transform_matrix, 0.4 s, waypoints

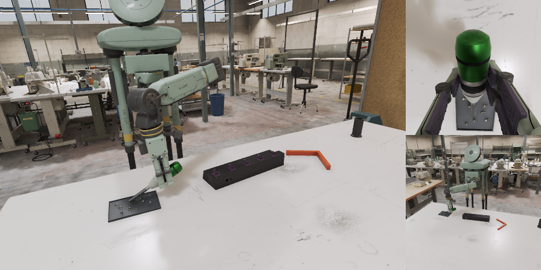R 726 -86 71, 0 11 -99, 100 -2 -1, 37. Base. Camera 1355 -198 429, -87 35 -34, 39 92 -6
matrix: 0.025 1.000 -0.004 0.726 0.994 -0.025 0.108 -0.086 0.107 -0.007 -0.994 0.071; gripper: 0.037
base: 0.000 0.000 0.000

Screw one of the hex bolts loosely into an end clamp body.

matrix: 0.025 1.000 -0.004 0.727 0.994 -0.025 0.107 -0.101 0.107 -0.007 -0.994 0.066; gripper: 0.020
